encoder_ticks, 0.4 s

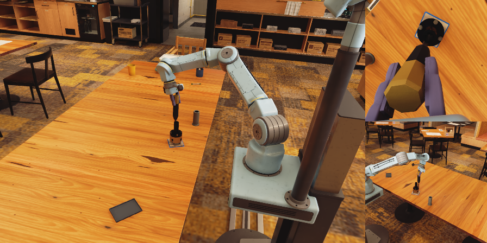R joints 60 61 59 77 -77 108 -6, 528 -284 247, -31 16 -94, 47 88 -1, 30. Torso joints 576. Base. Camera 219 992 881, 17 -85 -49, -97 -22 4
2727,2738,2722,2923,1173,3274,1984,30,576,0,0,2048

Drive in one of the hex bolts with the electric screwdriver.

2729,2744,2721,2925,1173,3268,1988,20,576,0,0,2048
